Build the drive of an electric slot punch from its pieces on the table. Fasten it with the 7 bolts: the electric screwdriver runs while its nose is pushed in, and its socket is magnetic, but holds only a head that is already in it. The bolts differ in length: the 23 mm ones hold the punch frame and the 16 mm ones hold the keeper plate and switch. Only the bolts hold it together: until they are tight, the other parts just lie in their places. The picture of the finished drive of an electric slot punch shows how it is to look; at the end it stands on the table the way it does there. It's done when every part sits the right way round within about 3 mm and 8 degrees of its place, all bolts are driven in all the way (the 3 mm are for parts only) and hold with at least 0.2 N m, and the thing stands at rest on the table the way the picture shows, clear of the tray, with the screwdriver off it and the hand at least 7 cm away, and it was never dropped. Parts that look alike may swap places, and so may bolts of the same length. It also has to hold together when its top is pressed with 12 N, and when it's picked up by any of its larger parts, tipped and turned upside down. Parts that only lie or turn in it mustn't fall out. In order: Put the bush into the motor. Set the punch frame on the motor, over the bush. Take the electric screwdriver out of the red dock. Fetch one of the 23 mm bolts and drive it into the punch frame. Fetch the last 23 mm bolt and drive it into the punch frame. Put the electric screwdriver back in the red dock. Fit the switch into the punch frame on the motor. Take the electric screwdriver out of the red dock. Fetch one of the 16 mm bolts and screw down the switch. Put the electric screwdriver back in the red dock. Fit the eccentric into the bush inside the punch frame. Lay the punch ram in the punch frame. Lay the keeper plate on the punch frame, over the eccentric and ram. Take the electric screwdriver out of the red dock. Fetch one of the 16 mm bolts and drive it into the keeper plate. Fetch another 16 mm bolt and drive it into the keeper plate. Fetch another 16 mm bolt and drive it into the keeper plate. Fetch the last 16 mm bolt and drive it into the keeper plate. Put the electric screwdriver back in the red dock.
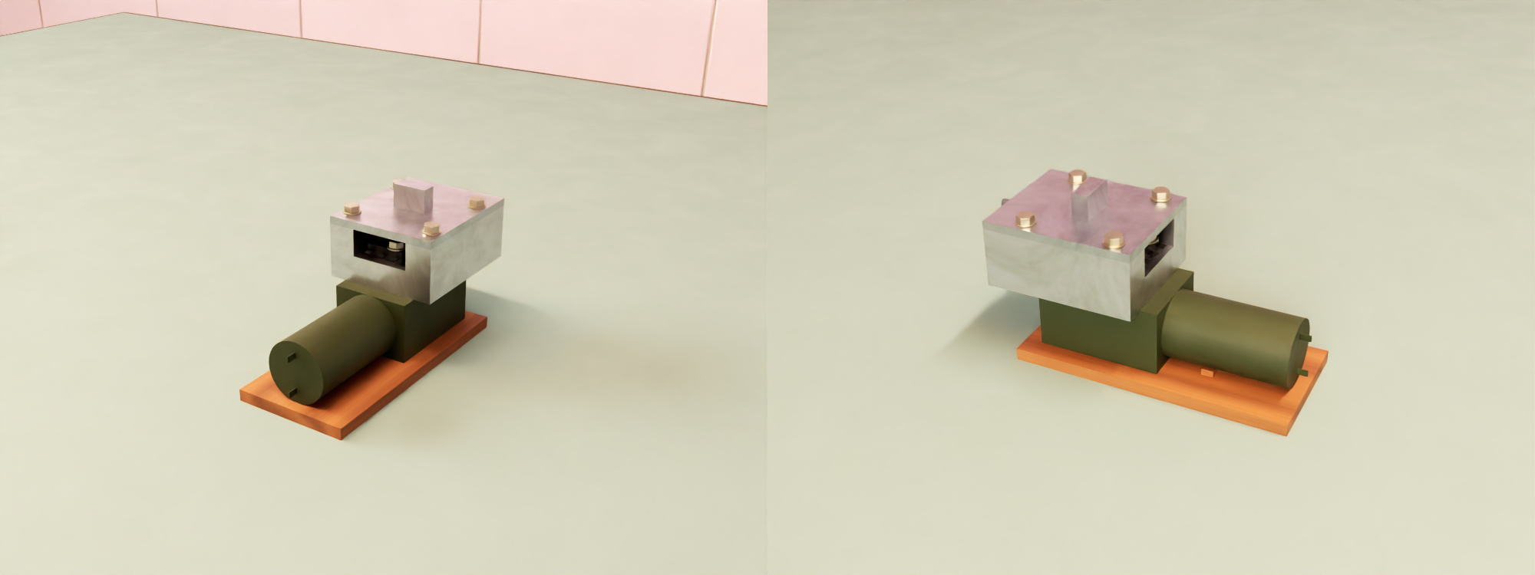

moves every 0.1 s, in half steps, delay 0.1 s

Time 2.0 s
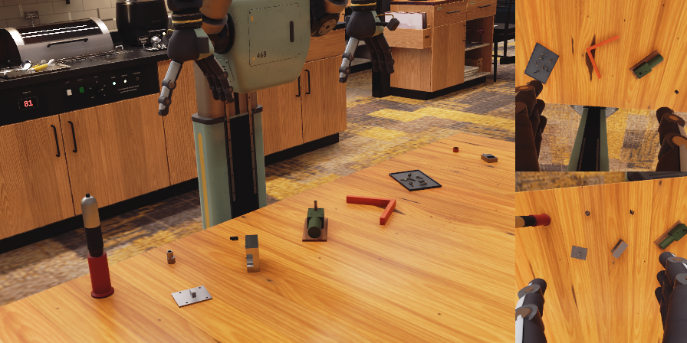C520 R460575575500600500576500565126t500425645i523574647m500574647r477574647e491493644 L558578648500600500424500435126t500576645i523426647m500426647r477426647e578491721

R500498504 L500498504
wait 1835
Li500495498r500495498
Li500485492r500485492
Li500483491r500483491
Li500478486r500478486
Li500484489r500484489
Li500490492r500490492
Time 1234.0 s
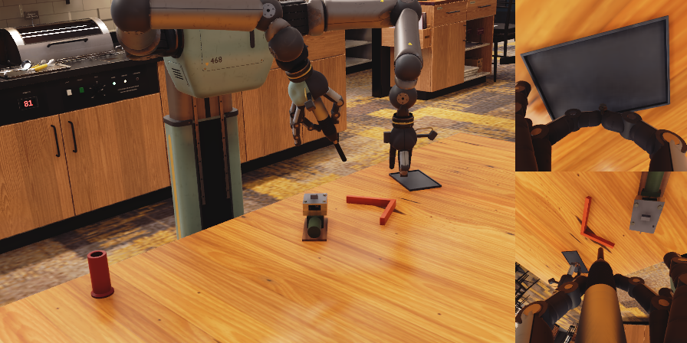C520 R532604627537586534408538506025t500478644i523578645m500520646r477577645e428531609 L592664695500600499490499401000t500509629i523416642m500494630r477414641e605555758

Li500502501r500504502
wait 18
Rt500527488
hold
hold
hold
hold
L497496499
L497490499
L496484500500498500500
L494474496497488504500
L489464492495478509500
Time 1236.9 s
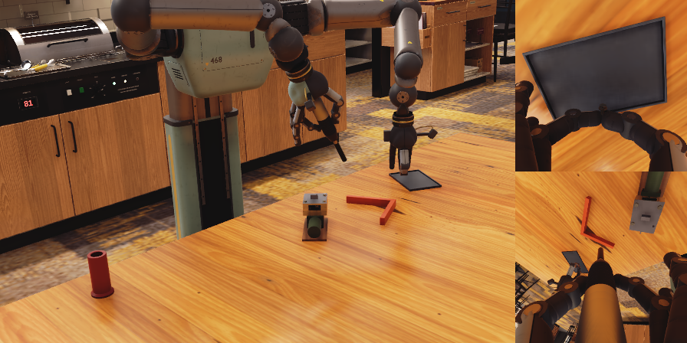C520 R532604627537586534408538506025t500478644i523578645m500520646r477577645e428531609 L592663694500600499490499400000t500509629i523418643m500494630r477418643e605555758

L481466485493456517500
L475474476489436523500
L472482469490424529500
L471488467491416537500e497506521
L470492466496414542500
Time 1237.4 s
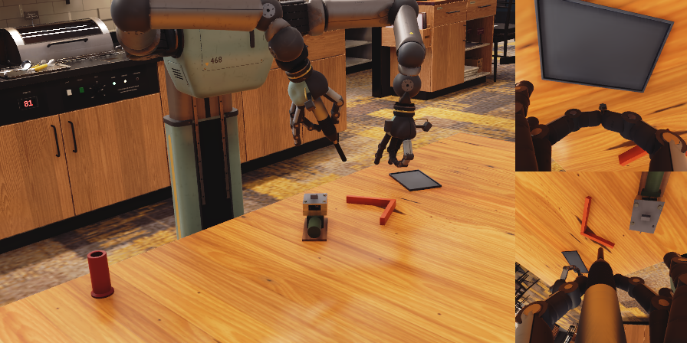C520 R531604627537586534408538506025t500478644i523578645m500520646r477577645e428531609 L587655689485598488538494408000t500509629i523418643m500494630r477418643e605555765

L470492466499416545500
L466492463505416551500
L469490464508420554500
L469490464512424556500
L469490464515426559500
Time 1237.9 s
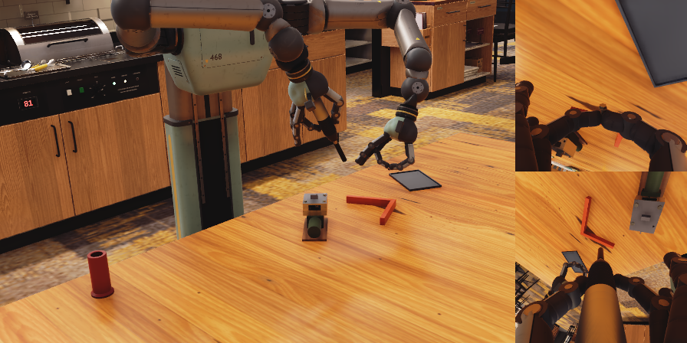C520 R532604627537586534408538506025t500478644i523578645m500520646r477577645e428530609 L578653678461586468589527464000t500509629i523418643m500494630r477418643e604558769

L469492464520430564500
L469492464523434566500
L466492463526440567500e503520488
L465492464529442573500
L468490462532448576500
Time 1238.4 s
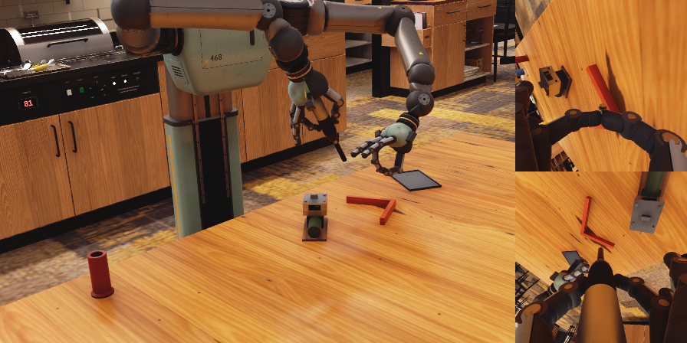C520 R532604627537586533408538506025t500478644i523578645m500520646r477577645e428530609 L570651667441564451559576528000t500509629i523418643m500494630r477418643e603563769

L467492465535454576500
L465494464538458579500
L465494464541462580500
L466494463542468582500
L466494463543474584500
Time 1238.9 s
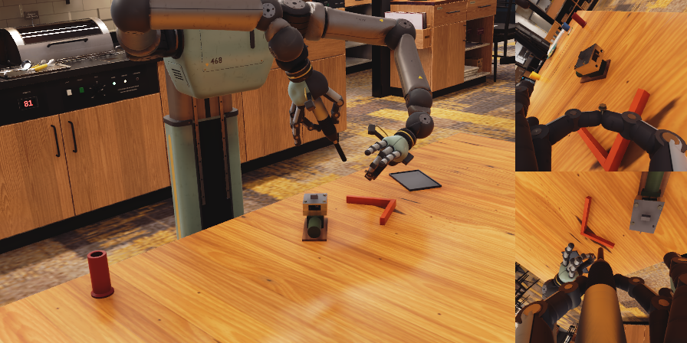C520 R532604627537586534408538506025t500478644i523578645m500520646r477577645e428531609 L561648656428534440479572566000t500509629i523418643m500494630r477418643e603574764

L464492462544482581500
L464490462540488574500
L461492461531492560500
L458494463521494543500e477546471
L457492465511498523500
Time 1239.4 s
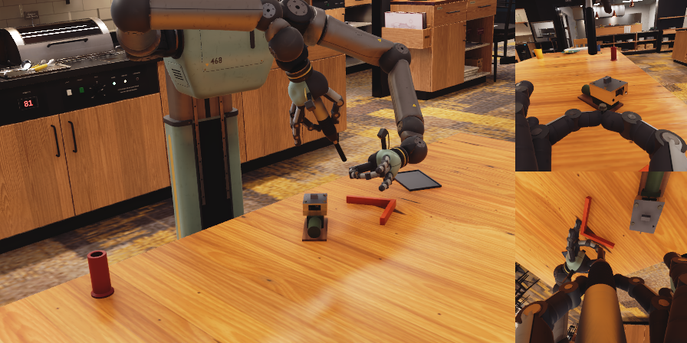C520 R532604627537586534408538506025t500478644i523578645m500520646r477577645e428531609 L552646645423505436437511577000t500509629i523418643m500494630r477418643e597591757

L460492468
L469494477501498502500
L481494489500498500500t500498499
hold
L496498500
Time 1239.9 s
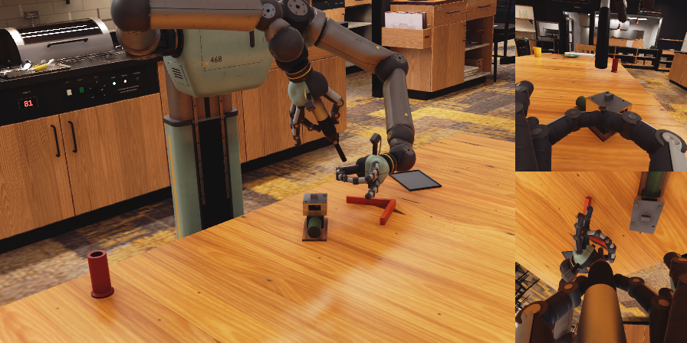C520 R531604627537586534408538506025t500478644i523578645m500520646r477577645e428530609 L543645638424499435435500576000t500509629i523418643m500494630r477418643e595596752

hold
hold
hold
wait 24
R499496503496498502500
R503498507494496505500
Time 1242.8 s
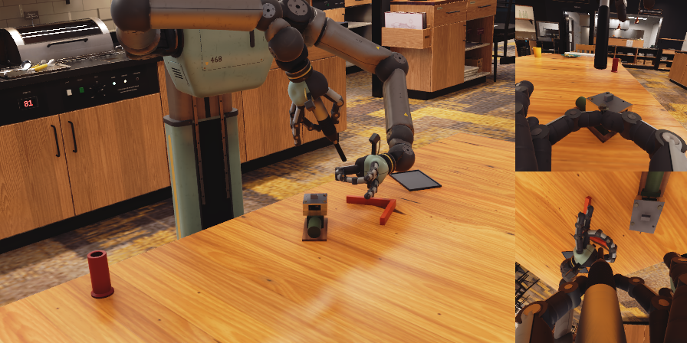C520 R531604627537586534408538506025t500478644i523578645m500520646r477577645e428530609 L543645638424500435435500576000t500509629i523418643m500494630r477418643e595596752

R511498519486490511500
R522498532472484520500
R533500542465478528500
R538502546462474532500
R533504542466476530500
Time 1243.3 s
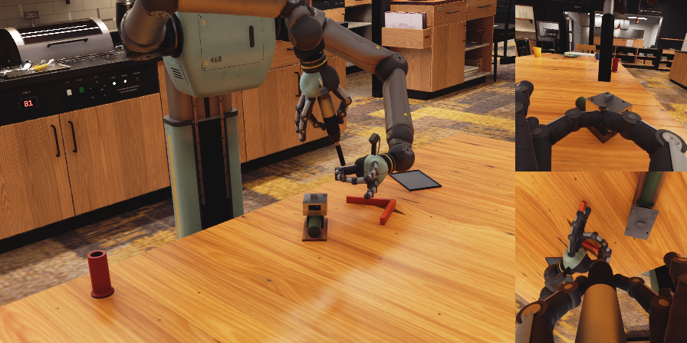C520 R536605632520596520403523489025t500478644i523578645m500520646r477577645e447521617 L543645638424500435435500576000t500509629i523418643m500494630r477418643e595596752

R524506531474482524500 Lm500505497
R511508519483488515500
R501506506492494506500
R496502502
R496498502500500500500
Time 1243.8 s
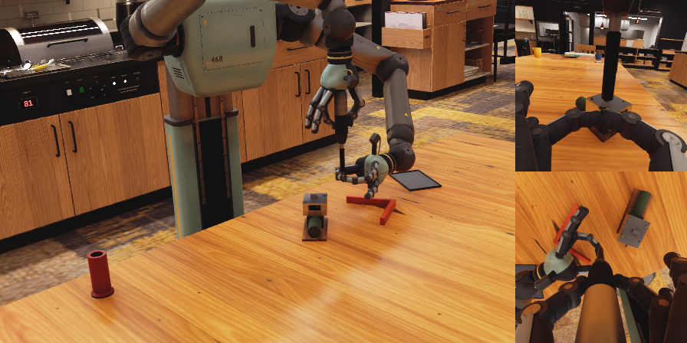C520 R542607639500600501404500471025t500478644i523578645m500520646r477577645e469514634 L543645638424500435435500576000t500509629i523418643m500494630r477418643e595596752

hold
hold
R498496501
hold
hold
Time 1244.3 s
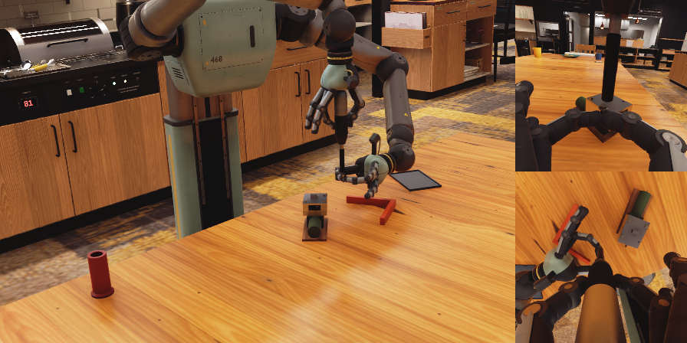C520 R542607639499600501404500471025t500478644i523578645m500520646r477577645e469515635 L543645638424500435435500576000t500509629i523418643m500494630r477418643e595596752

hold
L498496501
hold
Rm500459475
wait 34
L496498502
L495496504
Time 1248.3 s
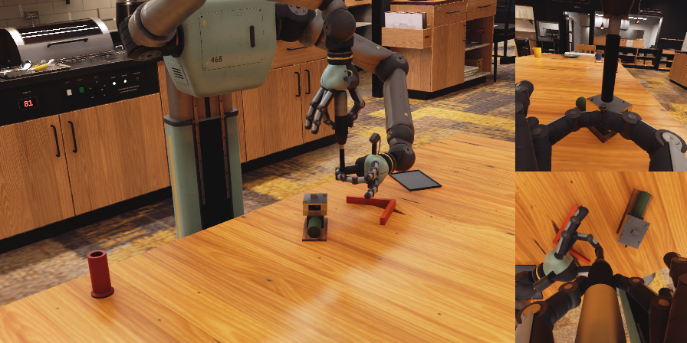C520 R542607639500600501404500471025t500478644i523578645m500520646r477577645e469515635 L543644638424500435435500576000t500509629i523418643m500494630r477418643e595596752

L495496504
L496496502
hold
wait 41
R496498502
R497500499500498500500
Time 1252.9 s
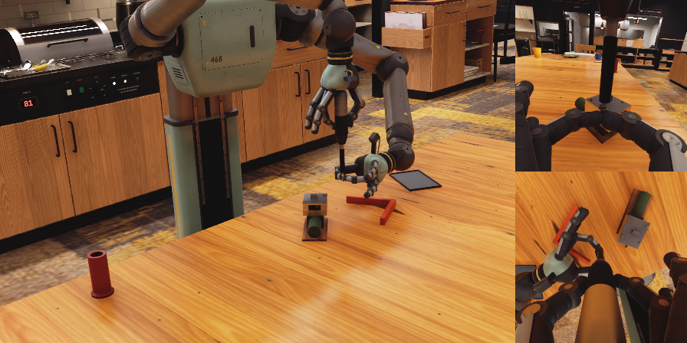C520 R542607639500600501404500471025t500478644i523578645m500520646r477577645e469515635 L543644638424500435435500576000t500509629i523418643m500494630r477418643e595596753

R497500499500496500500
R498500501
R498498501
R499498498
hold
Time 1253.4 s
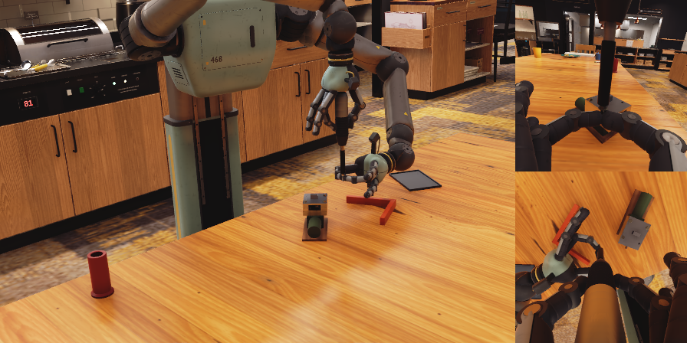C520 R543608639499600501405500470025t500478644i523578645m500520646r477577645e470515635 L543644638424500435435500576000t500509629i523418643m500494630r477418643e595596753

R499498503
R498498505
R495498507
hold
R491498500
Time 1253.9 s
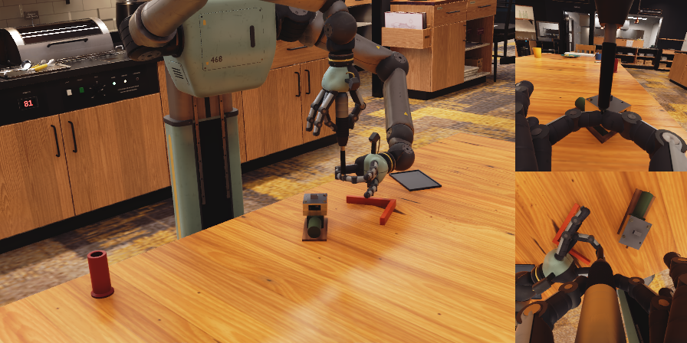C520 R543609639499600501405500470025t500478644i523578645m500520646r477577645e470515635 L543644638424500435435500576000t500509629i523418643m500494630r477418643e595596753

R492498497
R495498498
R496498497
R499498498
R501498502
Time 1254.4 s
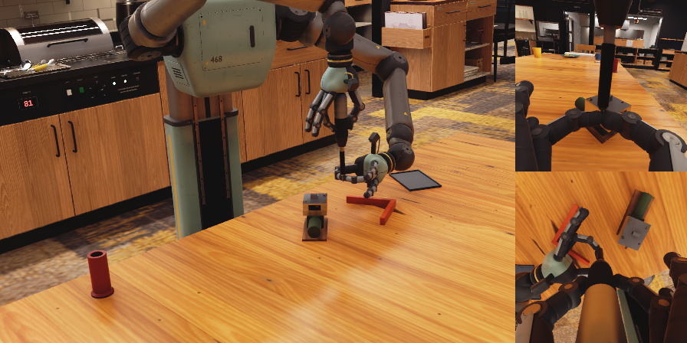C520 R542609639500600501405500470025t500478644i523578645m500520646r477577645e469515634 L543644638424500435435500576000t500509629i523418643m500494630r477418643e595596752

hold
R497496504500498500500
R497496504500496500500 L496498502
R495496503500492500500
R495498503500490500500
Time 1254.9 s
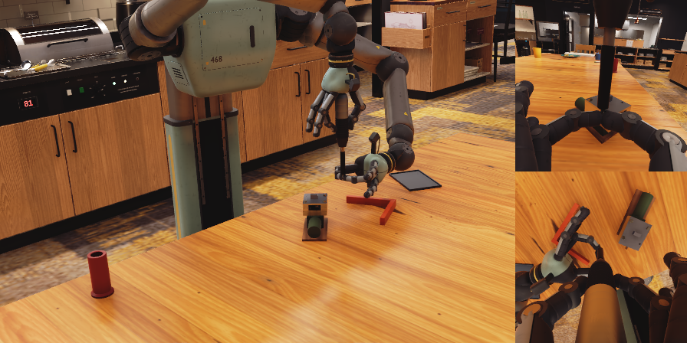C520 R543609639499600501405499467025t500478644i523578645m500520646r477577645e470515635 L543644638424500435435500576000t500509629i523418643m500494630r477418643e595596753

R496498500
R496498500499506498500
R497498499499514498500
R498498501500518500500
R498498501500514500500
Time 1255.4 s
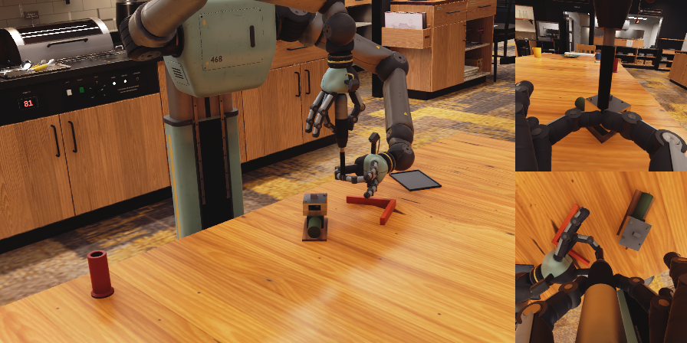C520 R542609639499600500404500471025t500478644i523578645m500520646r477577645e470516634 L543644638424500435435500576000t500509629i523418643m500494630r477418643e595596753

R496498502500500500500
R496496502500490500500
hold
R496498502500496500500
hold
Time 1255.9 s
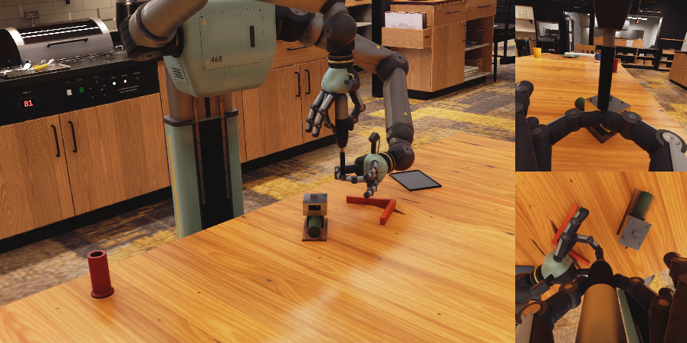C520 R543609639499600501405499470025t500478644i523578645m500520646r477577645e470516635 L543644638424500435435500576000t500509629i523418643m500494630r477418643e595596753

hold
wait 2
R496496500e504530485
R496494500
Re503500501
R498494501
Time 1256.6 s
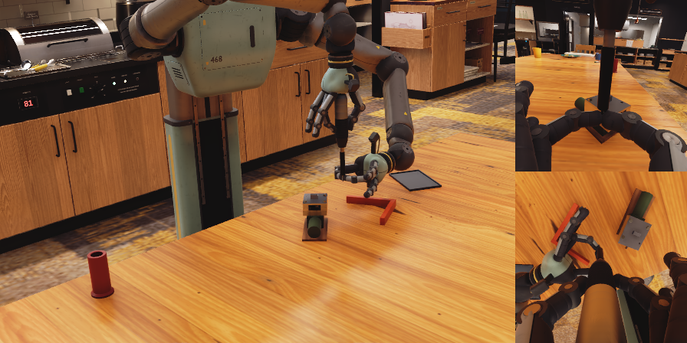C520 R542609639499600501405499469025t500478644i523578645m500520646r477577645e470519632 L543644638424500435435500576000t500509629i523418643m500494630r477418643e595596753

hold
hold
hold
hold
hold
hold
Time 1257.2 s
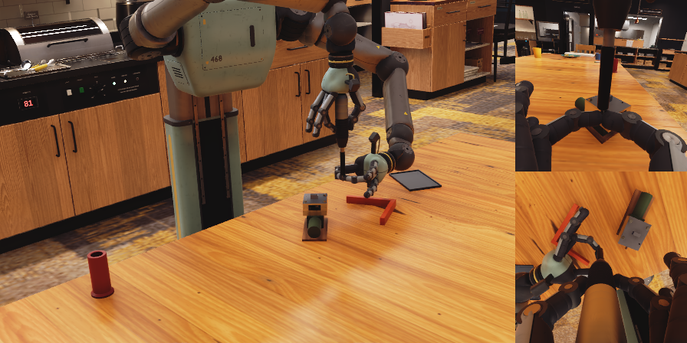C520 R543609639499600501405499469025t500478644i523578645m500520646r477577645e470518633 L543644638424500435435500576000t500509629i523418643m500494630r477418643e595595752

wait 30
Lm500504498
Lt500499499m500502499
Lt500501500m500499500
hold
Lt500501500m500499500
Lt500503500i500495497m500497500r500495497
Lt500506500i500488492m500493500r500488493
Lt500507500i500487491m500492500r500485490
Li500488492r500488491
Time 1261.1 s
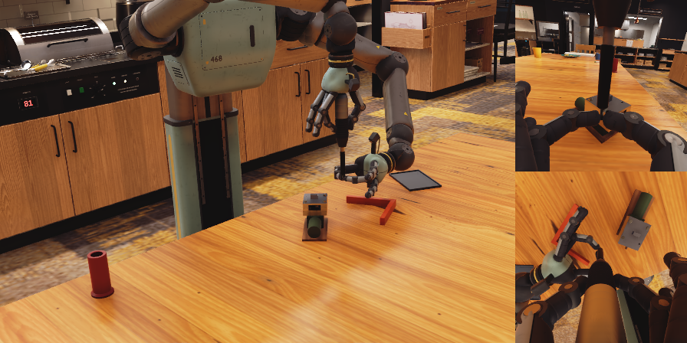C520 R543609639499600501405499469025t500478644i523578645m500520646r477577645e470518633 L543644638424500435435500576004t500512629i523413640m500490630r477413640e595595752

Li500492494r500491493
Li500494495
Li500496496r500496497
hold
Li500498499
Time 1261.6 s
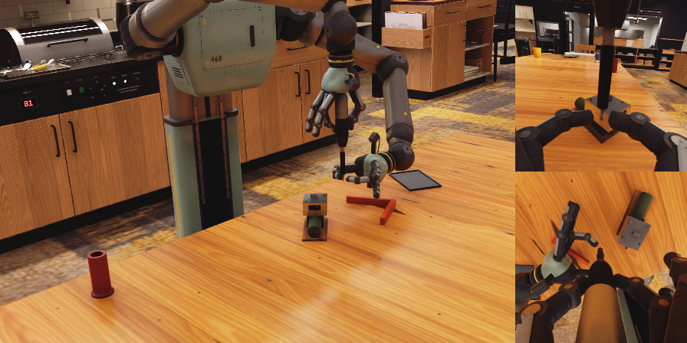C520 R543609639499600501405499469025t500478644i523578645m500520646r477577645e470518633 L543644638424500435435500576015t500517629i523400630m500485630r477398630e595595752

hold
L502498504
L505500506
R489496505 L511502513
R480496510e488488497 L519502520
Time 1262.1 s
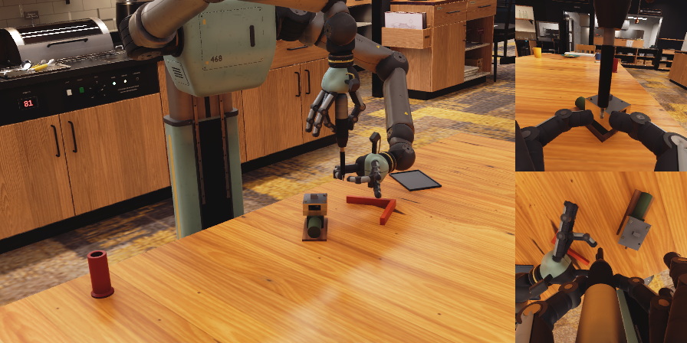C520 R543609639499600501405499469025t500478644i523578645m500520646r477577645e470518633 L543644639424500435435500576015t500517629i523397629m500484630r477397629e595595753

R462494518e472476493 L518500518
R440494527 L511500513
R426496516 L499498503503504496500
R421498494 L493498495506506495500
R432500469 L483498479512514488500
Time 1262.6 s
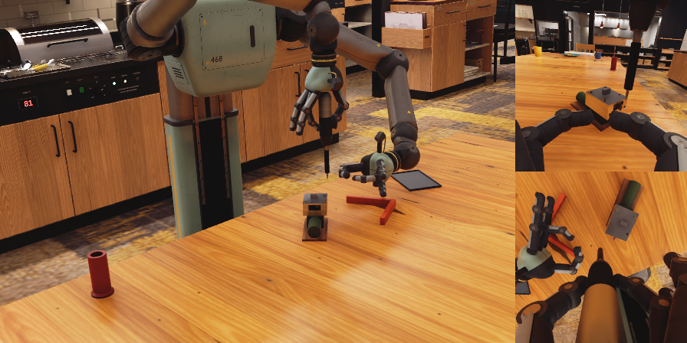C520 R531609643499600500405499469025t500478644i523578645m500520646r477577645e461514628 L547645643423501436436500577015t500517629i523397629m500484630r477397629e596594755

R445504451e452498474 L474500468519524480500
R465510455 L467498460525530474500
R481518469 L461500457530534470500
R489518487 L458498456530536465500
R494512496 L458496454532538465500
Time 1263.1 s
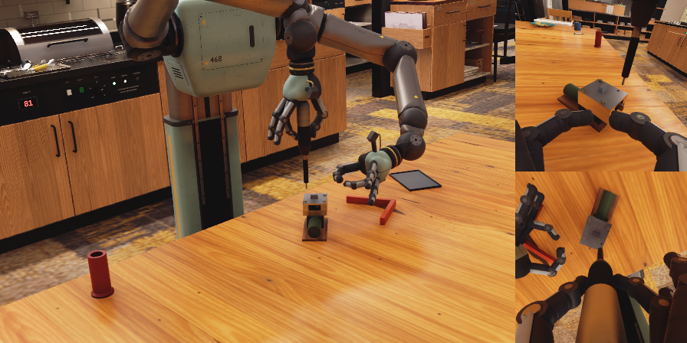C520 R519612633499600501405499469025t500478644i523578645m500520646r477577645e449514622 L540646634414526457454495589015t500517629i523398629m500484630r477397629e598584736

R496504500 L459496453532536465500
L459496453531534467500
L465502459528530471500
L471510467522524476500
L481518483512514483500
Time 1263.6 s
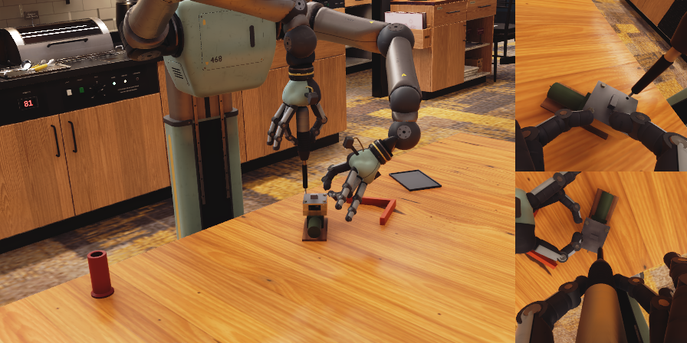C520 R518614632499600501405499469025t500478644i523578645m500520646r477577645e449515621 L530647622419558497481478596015t500517629i523398629m500484630r477397629e584567697

L488524494505506491500
L497526504
L500520504
L502514504
L502516504501500497500
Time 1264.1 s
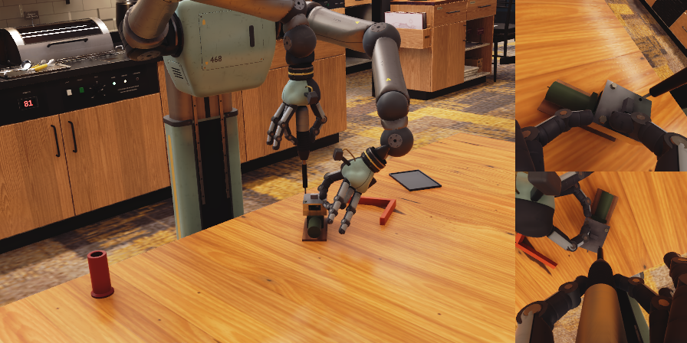C520 R518614633499600500405499469025t500478644i523578645m500520646r477577645e449515621 L527652620423564506485474595016t500518628i523398629m500484630r477397629e575566687

L502516504
Lt500499502
hold
hold
hold
Lt500498502
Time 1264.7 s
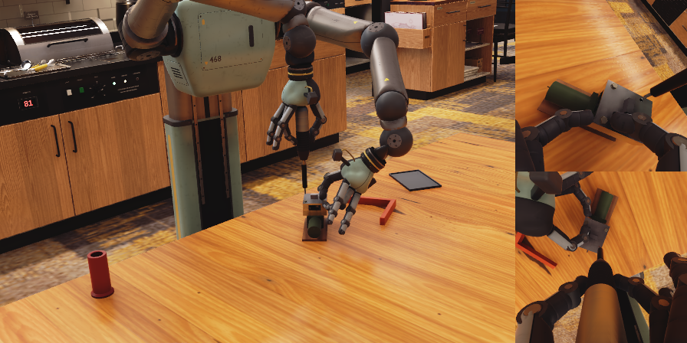C520 R518614633499600501405499469025t500478644i523578645m500520646r477577645e449516621 L527652619424565507485473595017t500519628i523398629m500484630r477397629e574566686

Lt500498503
Lt500497503
hold
hold
hold
hold
hold
hold
hold
Lt500497502
hold
hold
hold
hold
Lt500497502
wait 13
Lt500497501
hold
hold
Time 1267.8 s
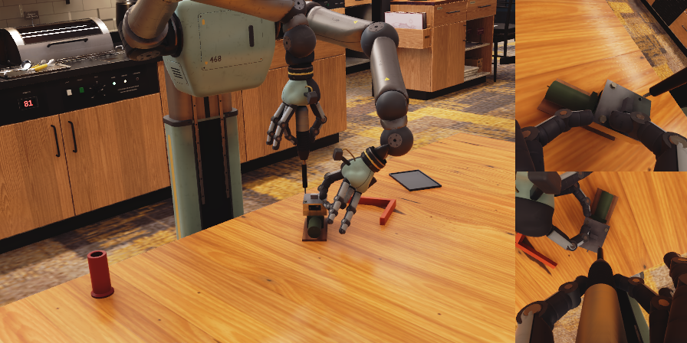C520 R518614633499600501405499469025t500478644i523578645m500520646r477577645e450516621 L527652620424565507485473595015t500518629i523398629m500484630r477397629e574566686

hold
hold
hold
Lt500498500
hold
hold
hold
Lt500497501
hold
hold
hold
hold
hold
hold
hold
Lt500496501
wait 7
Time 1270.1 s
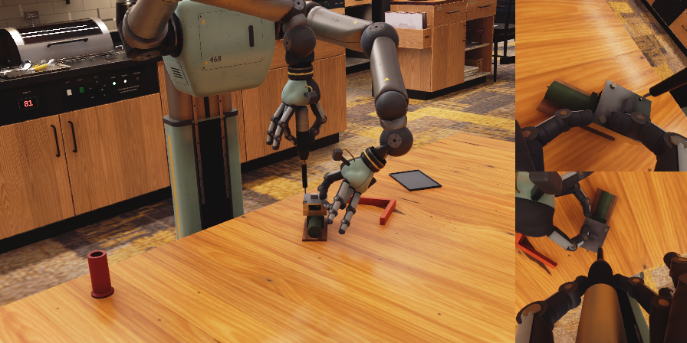C520 R518614633499600501405499469025t500478644i523578645m500520646r477577645e450516621 L527652620424565507485473595016t500518628i523398629m500484630r477397629e574566686

hold
hold
hold
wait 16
R502498499
R504498498
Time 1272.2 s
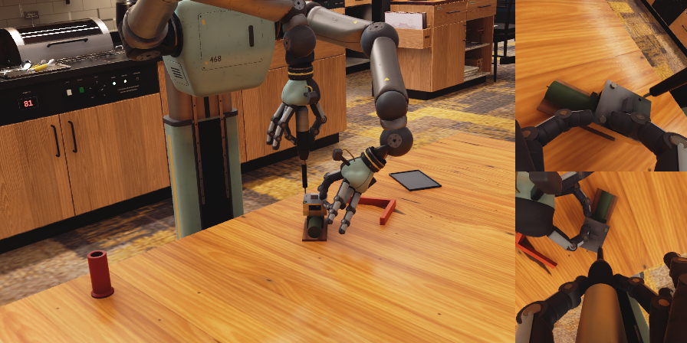C520 R518614633499600501405499469025t500478644i523578645m500520646r477577645e450516621 L527652620424565507485473595015t500518628i523398629m500484630r477397629e574566686

hold
hold
R499502498
R501506497
R500506500
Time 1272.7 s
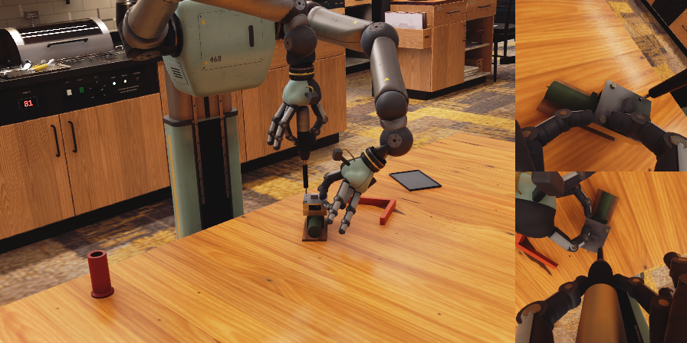C520 R519614632499600501405499469025t500478644i523578645m500520646r477577645e450516621 L527652620424565507485473595015t500517628i523398629m500484630r477397629e574566686

R498504501
R500504500
R500504500
hold
hold
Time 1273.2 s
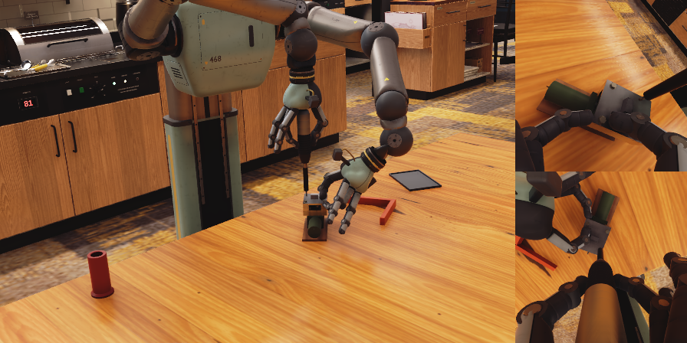C520 R519616632499600501405499469025t500478644i523578645m500520646r477577645e451517621 L527652620424565507485473595015t500517628i523398629m500484630r477397629e574566686

hold
hold
hold
hold
hold
hold
hold
hold
hold
hold
hold
hold
hold
hold
hold
hold
hold
hold
hold
hold
Lt500497501
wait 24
R500502500
R500508500
R498512501
R498512501 Lt500498502
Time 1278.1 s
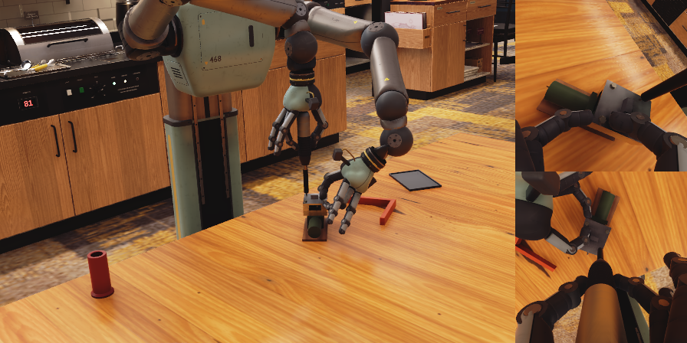C520 R519618632499600501405499469025t500478644i523578645m500520646r477577645e451518620 L527652620424565507485473595015t500517628i523398629m500484630r477397629e574566686

R498512501t500526489
R498512501
R497510499
R497512499
R498512501
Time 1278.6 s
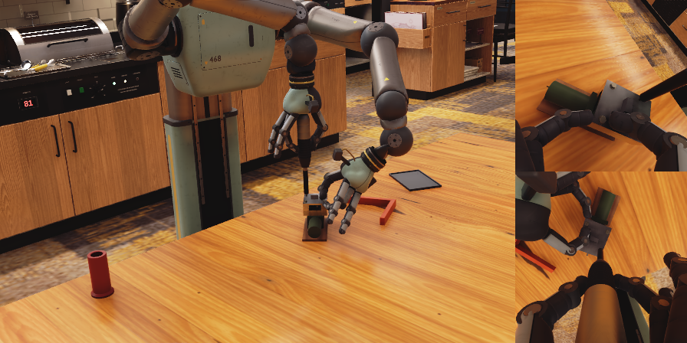C520 R519619632499600500405499469025t500478644i523578645m500520646r477577645e451519620 L527652620424565507485473595015t500517628i523398629m500484630r477397629e574566686

R498512501
R497514499
hold
hold
R498514501
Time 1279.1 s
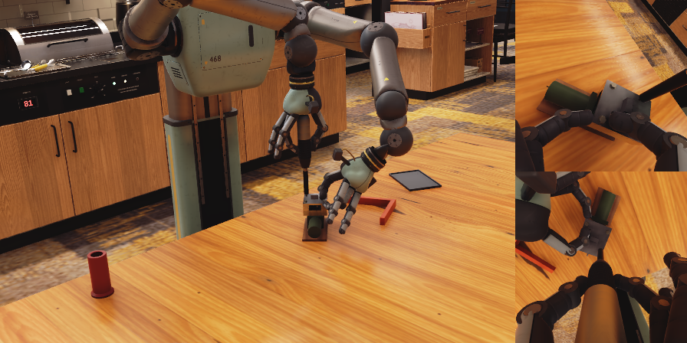C520 R519619632499600500405500469025t500478644i523578645m500520646r477577645e451519620 L527652620424565507485473595015t500517628i523398629m500484630r477397629e574566686

hold
R496514500
R496514500
hold
R498516501
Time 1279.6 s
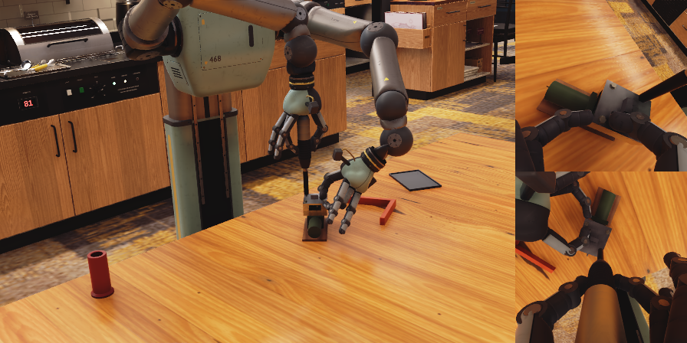C520 R519620632500600500405500469025t500478644i523578645m500520646r477577645e451519620 L527652620424565507485473595015t500517628i523398629m500484630r477397629e574566686

hold
hold
hold
Lt500498501
hold
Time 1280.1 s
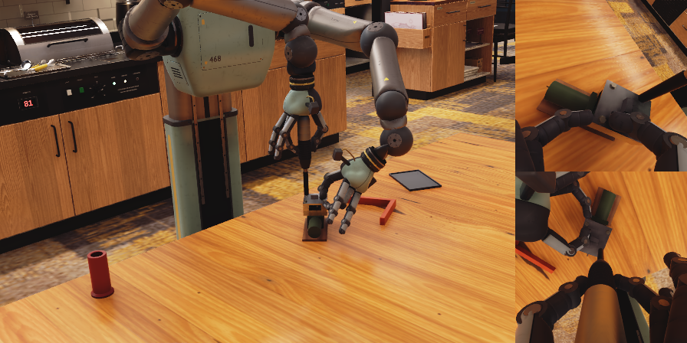C520 R519620632499600500405500469025t500478644i523578645m500520645r477577645e451519620 L527652620424565507485473595015t500517628i523398629m500484630r477397629e574566686

Lm500499500
R496514500 Lm500499501
hold
R497516499 Lt500499502m500501500
hold
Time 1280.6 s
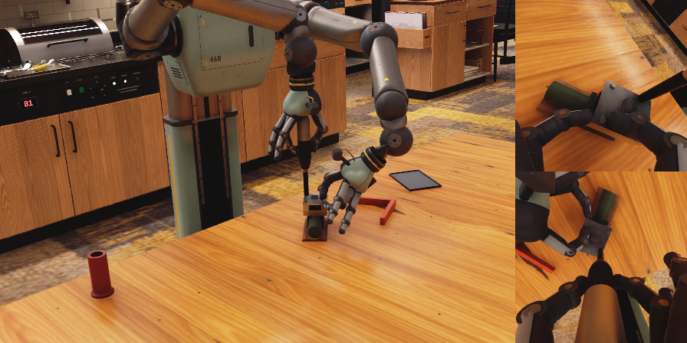C520 R519620632500600500405500469025t500478644i523578645m500520645r477577645e451519620 L527652620424565507485473595016t500517628i523398629m500483631r477397629e574566686

R496514502
hold
hold
Re498580468
R497514499
